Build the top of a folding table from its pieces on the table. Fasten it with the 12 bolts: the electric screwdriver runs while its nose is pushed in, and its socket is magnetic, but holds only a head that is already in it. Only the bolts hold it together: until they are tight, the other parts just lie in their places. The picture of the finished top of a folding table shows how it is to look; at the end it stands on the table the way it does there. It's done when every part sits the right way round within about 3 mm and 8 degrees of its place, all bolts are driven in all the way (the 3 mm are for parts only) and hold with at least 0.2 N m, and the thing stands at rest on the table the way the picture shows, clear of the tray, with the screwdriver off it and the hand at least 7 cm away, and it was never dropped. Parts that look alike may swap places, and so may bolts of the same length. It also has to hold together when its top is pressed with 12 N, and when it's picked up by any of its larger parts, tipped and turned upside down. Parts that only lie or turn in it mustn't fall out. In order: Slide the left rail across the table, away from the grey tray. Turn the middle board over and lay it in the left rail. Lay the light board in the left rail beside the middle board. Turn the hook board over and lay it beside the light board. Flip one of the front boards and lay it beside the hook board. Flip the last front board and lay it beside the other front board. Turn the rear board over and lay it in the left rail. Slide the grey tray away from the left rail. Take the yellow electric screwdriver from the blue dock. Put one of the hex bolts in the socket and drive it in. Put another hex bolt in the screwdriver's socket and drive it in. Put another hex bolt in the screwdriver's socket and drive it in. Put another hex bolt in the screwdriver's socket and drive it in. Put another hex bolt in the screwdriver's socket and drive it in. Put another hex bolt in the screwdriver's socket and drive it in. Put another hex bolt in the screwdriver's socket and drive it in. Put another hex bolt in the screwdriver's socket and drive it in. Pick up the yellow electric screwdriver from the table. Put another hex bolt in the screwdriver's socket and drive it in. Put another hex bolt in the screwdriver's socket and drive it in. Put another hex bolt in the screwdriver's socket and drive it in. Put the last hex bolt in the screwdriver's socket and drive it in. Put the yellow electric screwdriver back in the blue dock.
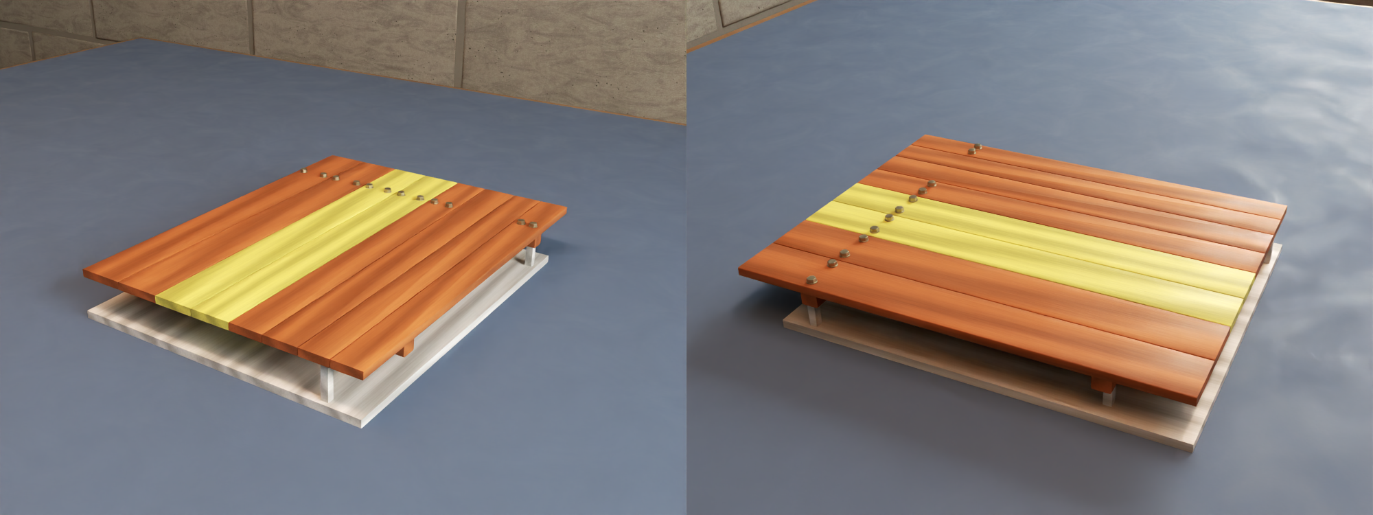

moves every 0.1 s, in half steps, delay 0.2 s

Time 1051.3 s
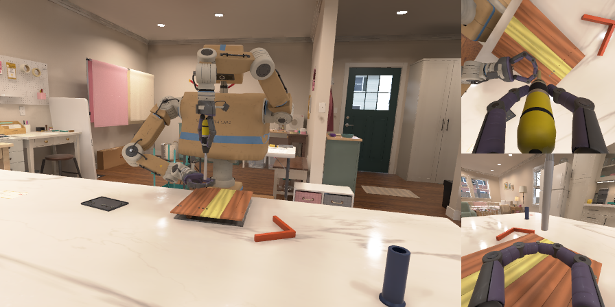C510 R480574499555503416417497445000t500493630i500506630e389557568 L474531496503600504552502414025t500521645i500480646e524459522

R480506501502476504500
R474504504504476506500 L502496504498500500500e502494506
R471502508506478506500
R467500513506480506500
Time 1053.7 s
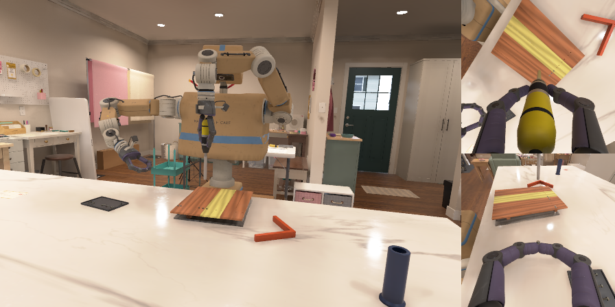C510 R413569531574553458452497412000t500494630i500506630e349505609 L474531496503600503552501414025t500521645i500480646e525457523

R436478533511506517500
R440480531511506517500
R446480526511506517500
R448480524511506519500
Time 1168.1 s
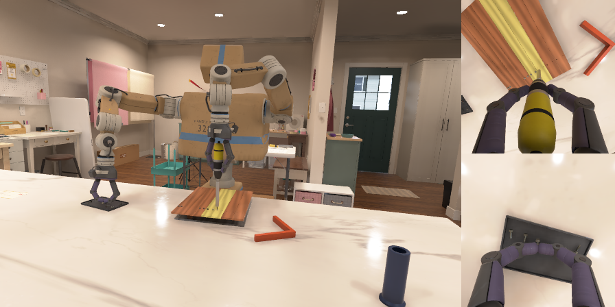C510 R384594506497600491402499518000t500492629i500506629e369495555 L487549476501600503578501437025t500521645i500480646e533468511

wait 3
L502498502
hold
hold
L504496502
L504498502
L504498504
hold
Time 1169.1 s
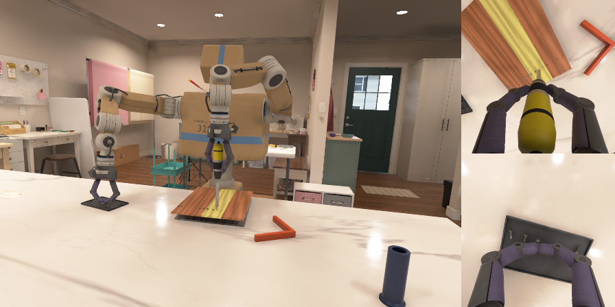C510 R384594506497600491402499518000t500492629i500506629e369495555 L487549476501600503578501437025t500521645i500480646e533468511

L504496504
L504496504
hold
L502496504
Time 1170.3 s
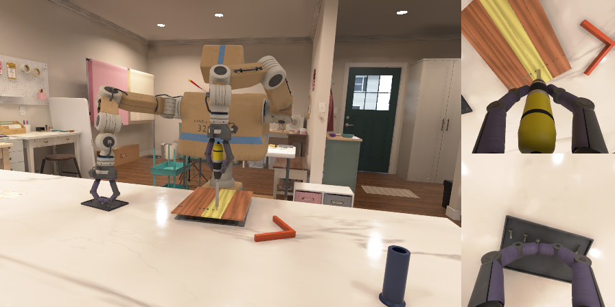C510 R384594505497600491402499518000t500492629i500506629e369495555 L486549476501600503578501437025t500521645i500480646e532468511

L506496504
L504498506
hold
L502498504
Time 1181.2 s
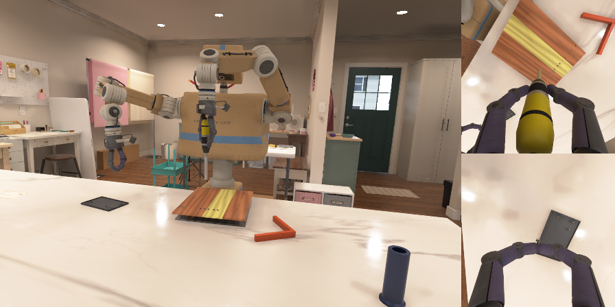C510 R387567524510599497491498400000t500493629i500506629e360483571 L474531496502600502552501414025t500521645i500480646e527456523

L504496502
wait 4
R499494508500504498500e498494504
R493490515500510494500
R484484527497520490500
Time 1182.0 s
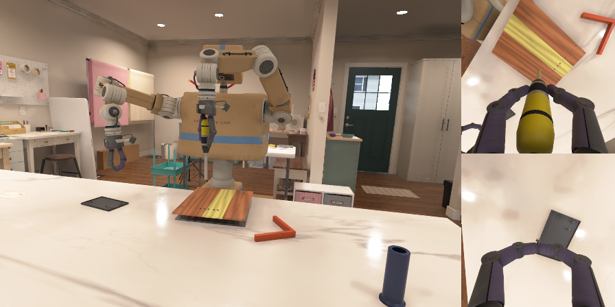C510 R387567525510599497491498400000t500493629i500506629e360483571 L474531496502600502552501414025t500521645i500480646e527456523

R477480540495528484500
R470474548493534481500
R466472555492538477500
R470474554490534475500
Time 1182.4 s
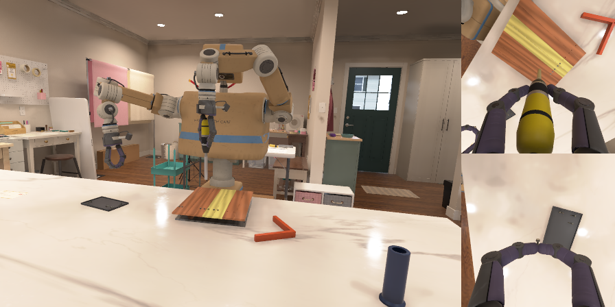C510 R384565530516598493477497403000t500493629i500506629e355484581 L474531496502600502552501414025t500521645i500480646e527456522

R478478548490530477500
R487484541488524479500
R497488534488518479500
R504492524489510481500
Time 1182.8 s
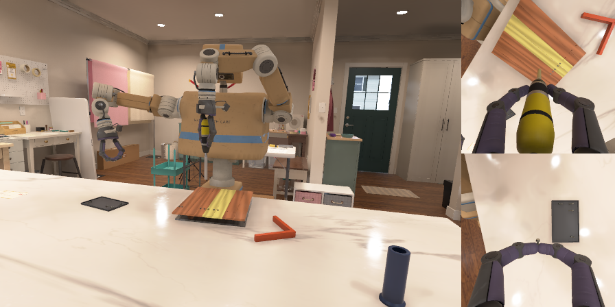C510 R378561540529594482455497411000t500493629i500506629e349494605 L474531496502600502552501414025t500521645i500480646e527456522

R509496517489506483500
R519500511489504483500
R526502504489502483500e506530528
R532504500489498483500
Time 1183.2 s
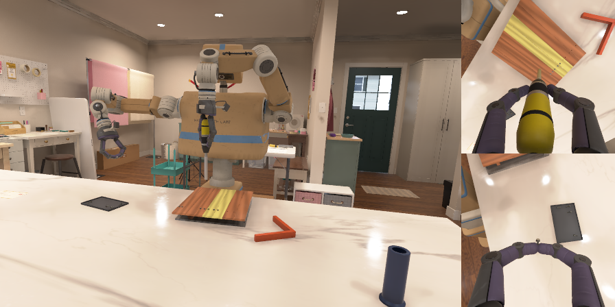C510 R378559546541586469444497417000t500493629i500506629e350502619 L475531496502600502552501414025t500521645i500480646e527456522

R538506493489496483500
R545508487489494483500
R551510482489494483500
R554512478487494485500
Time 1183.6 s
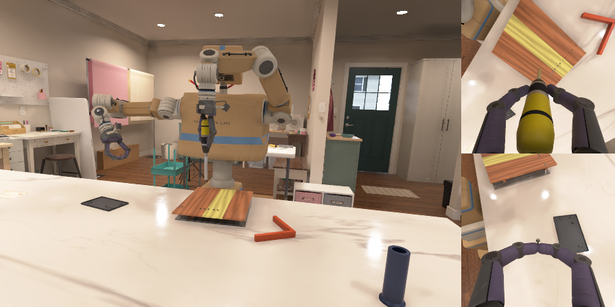C510 R383561546550578463444497417000t500493629i500506629e351507624 L474531496502600502552501414025t500521645i500480646e527457523

R556514476487492485500
R560514471489492483500
R562514469489494483500
R568514467489494483500
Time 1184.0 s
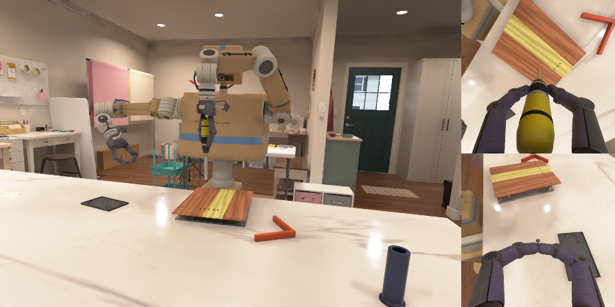C510 R394564541561569460447497415000t500493629i500506629e351507622 L475531496502600502552501414025t500521645i500480646e527457523

R570514467489494483500
R572514465491496483500
R571514463491496485500e499510428
R571516463489498485500 Le496498500
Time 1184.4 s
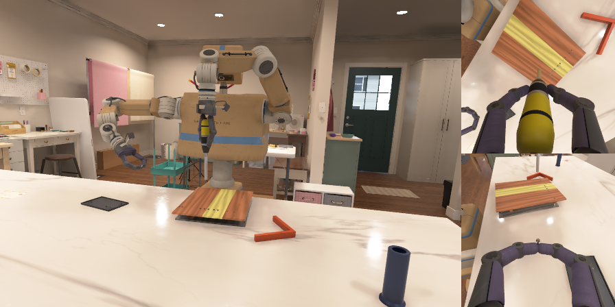C510 R410568533572556459452497412000t500493629i500506629e349504611 L474531496502600502552501414025t500521645i500480646e527457523

R573514462489500483500e507532429
R575512460491500483500t500502500i500496498 Le496496498
R571516463491500485500e517546433
R573510460491502485500
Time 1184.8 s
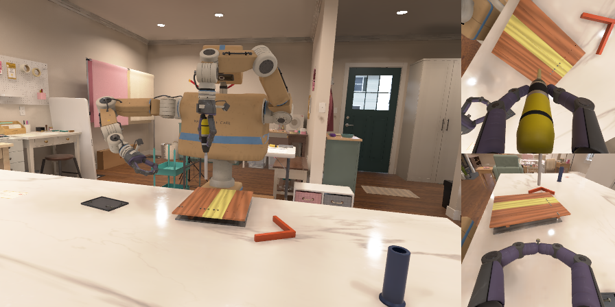C510 R425571524579544458454497411000t500493629i500506629e349507595 L474531495502600502552501414025t500521645i500480646e527456523

R571514463491504487500t500502499i500495497
R570508465491506487500
R568510467493508486500
R568510467493508486500
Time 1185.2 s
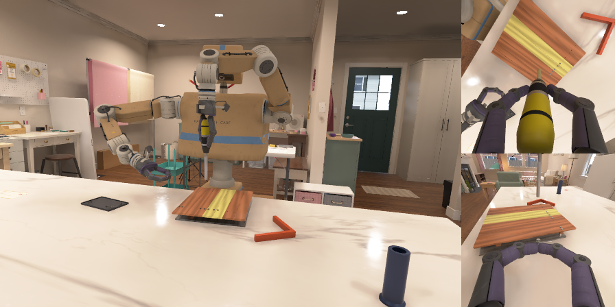C510 R439574517583534456454497411000t500493629i500506630e354516582 L475531496502600502552501414025t500521645i500480646e527456523

R564506469491510489500
R562506471491512489500e541548461
R558504474493512490500
R554504478493514490500
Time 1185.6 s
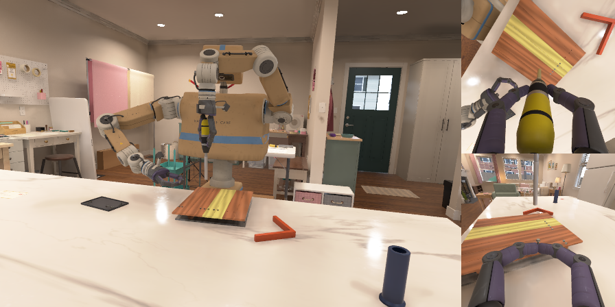C510 R454576508583522449449497414000t500493629i500506630e361527572 L475531496502600502552501414025t500521645i500480646e527456523

R551502480493516490500
R547500482493516492500
R545498487493516492500
R541498489494518494500
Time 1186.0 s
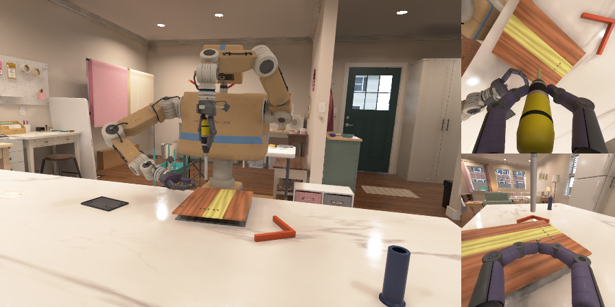C510 R465577503580514442442497419000t500493629i500506630e369537567 L475531496502600502552501414025t500521645i500480646e527456523

R536496493494520494500
R530494496496522496500e540538497
R526492500496522496500 Li500534482
R522490502496522496500
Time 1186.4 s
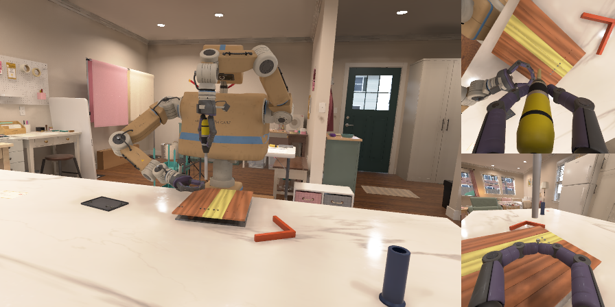C510 R474577499572507431431497428000t500493629i500506630e378546566 L475531496502600502552501414025t500521645i500480646e527456523

R518488505498524498500
R514488505498522500500
R510488505498520500500
R510488501498514498500
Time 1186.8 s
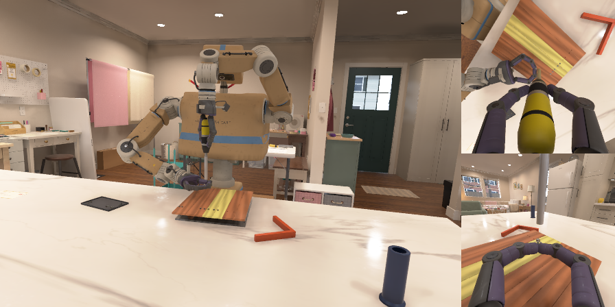C510 R479576499560504420420497440000t500493629i500506630e386554567 L475531496502600502552501414025t500521645i500480646e527456523

R510490497500510498500
R510492495500506500500
R508492495
R506492496
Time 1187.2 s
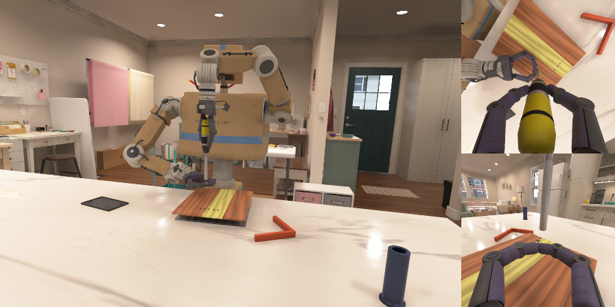C510 R480574498551503414414497449000t500493629i500506630e392559569 L475531496502600502552501414025t500521645i500480646e527456523

R504494498
R502496500
hold
hold
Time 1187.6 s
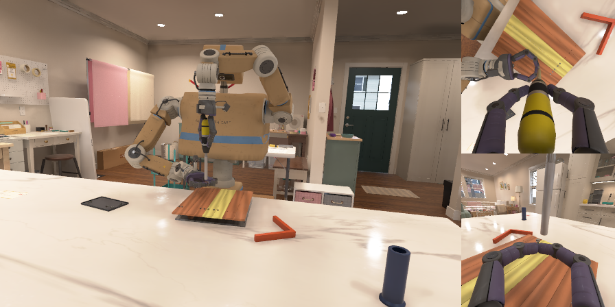C510 R481573497550503413414497450000t500493629i500506630e393559568 L475531496502600502552501414025t500521645i500480646e527456523

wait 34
L502496502500498500500
R500494500 L502496504500492500500
R496492498 L502496504500484500500
R494492496 L502496502500476500500
R496492498 L502496502500472500500
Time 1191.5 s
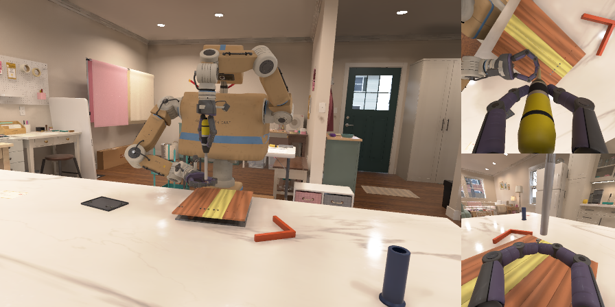C510 R481572497550503413414497450000t500493629i500506630e393559568 L475531496502600502554501416025t500521645i500480646e527456523

R498492498 L502498502500478500500e500498502
R500492500 L502498502498488500500
R500494500
L502496504500498500500
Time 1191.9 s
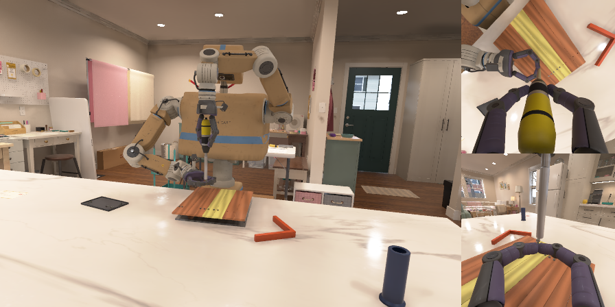C510 R480571496550503414414497450000t500493629i500506630e392558568 L474531495501600503568501426025t500521645i500480646e527457523

hold
hold
hold
hold
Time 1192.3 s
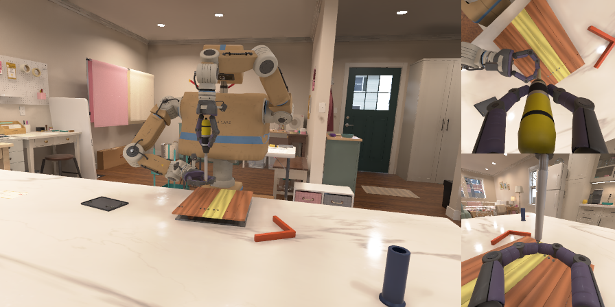C510 R480571496550503414414497450000t500493629i500506630e391558567 L475531495502600502569500428025t500521645i500480646e527456523

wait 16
L504498502
L504500502
hold
L502496502500496500500
L502496502500490500500
L502498502500486500500
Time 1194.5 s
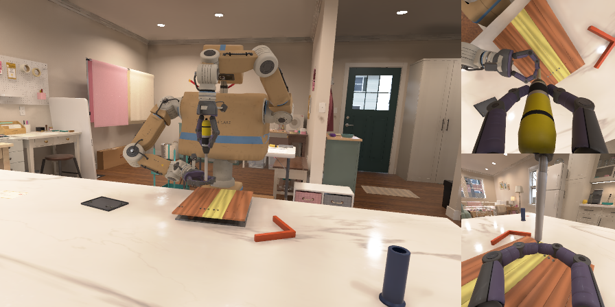C510 R480571496550503414414497450000t500493629i500506630e391558567 L475531495502600502570501428025t500521645i500480646e527456523

L502498502500486500500
L504496502500488500500
L504496504500488500500
L502498504500490500500
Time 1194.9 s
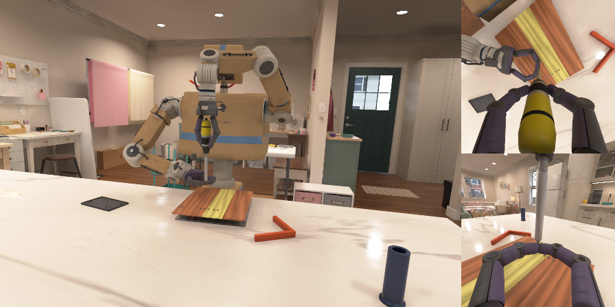C510 R480571496550503414414497450000t500493629i500506630e391558567 L475531494502600503576501435025t500521645i500480646e527457522

L502498502498490500500
L502498502498492500500
L502496504500492502500
L502496504500492500500
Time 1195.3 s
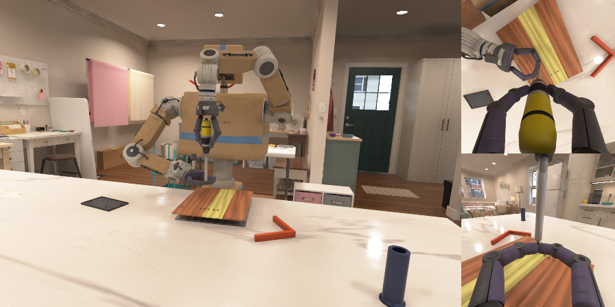C510 R480571496550503414414497450000t500493629i500506630e391558567 L475531494501600502581500441025t500521645i500480646e527457522

L504496502500492500500
L502496502500494500500
L502498502500494500500
L502498502500494500500
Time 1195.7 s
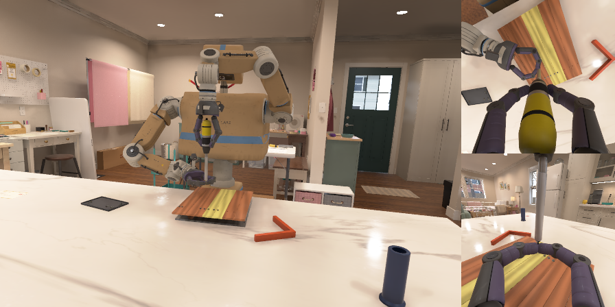C510 R480571496550503414414497450000t500493629i500506630e391558567 L475531494501600502584500446025t500521645i500480646e527458521

L502496502500494500500i500534483
L502496504500492500500
L502496504500492500500
L502498502500494502500
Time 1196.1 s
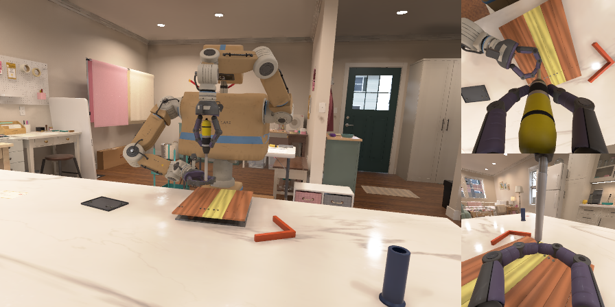C510 R480571496550503414414497450000t500493629i500506630e391558567 L475531494501600503587500450025t500521645i500480646e527458521

L502498502500494502500
L504496504500492500500
L504496504500490500500
L502496502500490500500
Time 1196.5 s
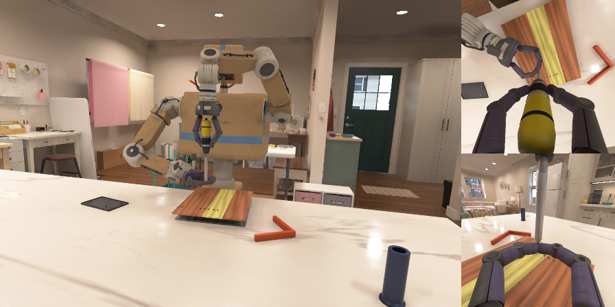C510 R480571496550503414414497450000t500493629i500506630e391558567 L475531494500600503589501454025t500521645i500480646e528458521

L502496502500490500500
L502498502500490500500
L502498502500488500500
L502496502500484500500
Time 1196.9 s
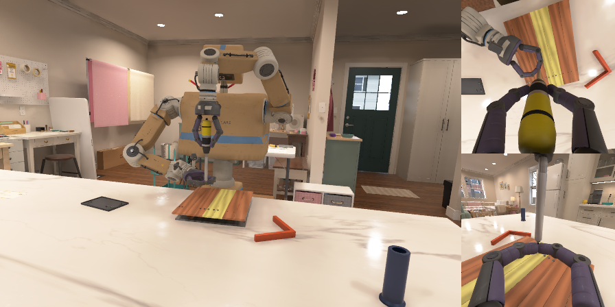C510 R480571496550503414414497450000t500493629i500506630e391558567 L475531493500600503592501461025t500521645i500480646e528458520

L502496504500480500500
L502496504498486500500
L504496504498496500500
L504498504500502500500
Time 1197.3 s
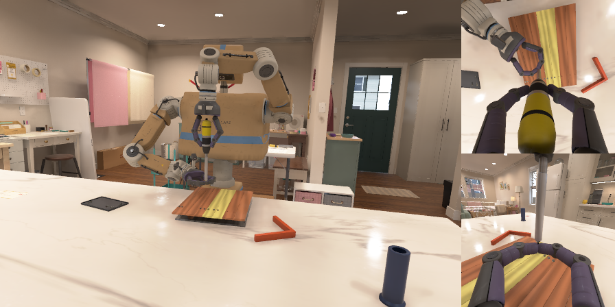C510 R480571496550503414414497450000t500493629i500506630e391558567 L475531493500600503596501473025t500521645i500480646e527459520

L502498502
hold
hold
hold
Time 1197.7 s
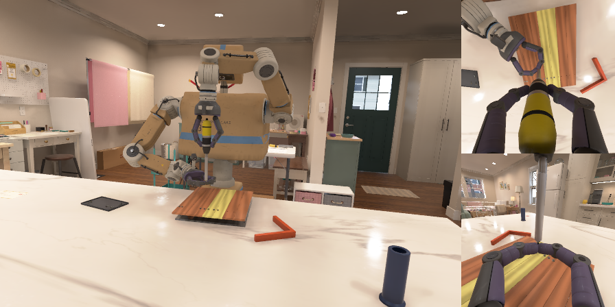C510 R480571496550503414414497450000t500493629i500506630e391558567 L476532493500600503596500473025t500521645i500480646e528459520

Le495518488
hold
hold
hold
L502496504
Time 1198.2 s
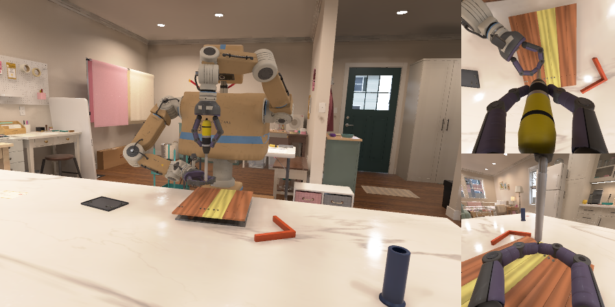C510 R480571496550503413414497450000t500493629i500506630e391558568 L476532493500600503596501473025t500521645i500480646e527461518

hold
hold
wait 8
L504496502500496500500
L504498502500492500500
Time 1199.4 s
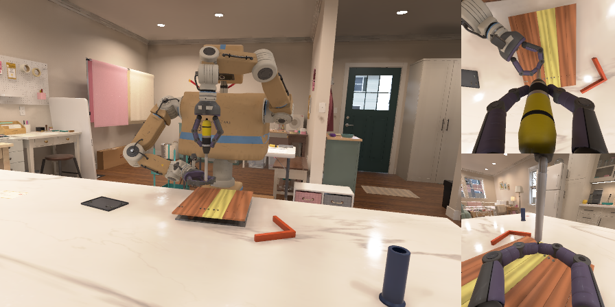C510 R480571496550503414414497450000t500493629i500506630e391558567 L476531493500600503596500472025t500521645i500480646e527461518

L504498504500488502500
L502498504500488502500
L502498502500488500500
L502496502500488500500
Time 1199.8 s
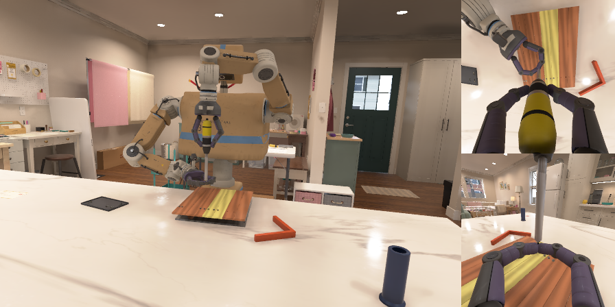C510 R480571496550503414414497450000t500493629i500506630e391558567 L476532493500600503598501479025t500521645i500480646e528461518

L502496504500488500500
L502498504500488500500
L502498504500488500500
L504498502500488500500
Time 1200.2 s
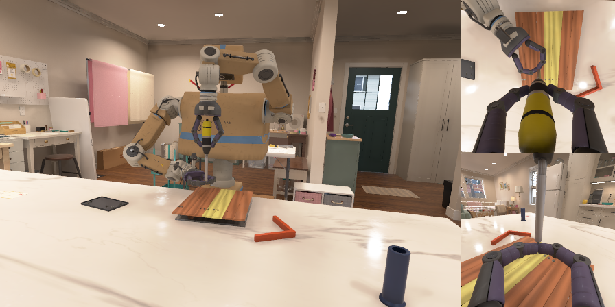C510 R480571496550503414414497450000t500493629i500506630e391558567 L476532493500600503599501488025t500522645i500480646e528462517

L504498502500488500500
L502498504500488500500
L502498504500488500500
L502498504500490500500
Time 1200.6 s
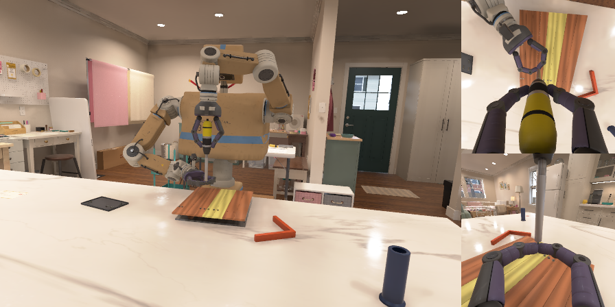C510 R480571496550503414414497450000t500493629i500506630e391558568 L476532492500600503600501497025t500522645i500480646e528462517

L502498502498490500500
L502498502498488500500
L504498502500488500500
L504498504500488500500
